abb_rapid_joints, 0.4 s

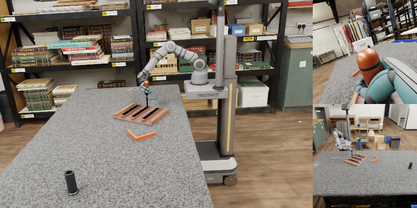R joints 8 53 27 88 65 63 -60, 447 298 162, -66 64 -39, 67 74 9, 0, tips 12 28 101, 17 34 102, 4 36 101. Torso joints 511. Base. Camera 358 2042 743, 3 -93 -36, -100 -1 -6
MoveAbsJ [8.0,52.7,27.1,88.2,65.0,62.9,-60.1], vmax, fine, tool0;
g_MoveTo 0.0;
Set_thumb [12.3,27.7,100.8];
Set_index [17.2,34.4,102.5];
Set_middle [4.0,36.2,100.9];
Set_torso [511.1];
Set_base [0.0,0.0,0.0];

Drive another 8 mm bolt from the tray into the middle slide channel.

MoveAbsJ [7.7,53.2,27.0,87.8,65.0,62.6,-60.3], vmax, fine, tool0;
Set_thumb [15.5,37.8,97.9];
Set_index [14.0,18.2,92.3];
Set_middle [4.0,36.0,100.8];
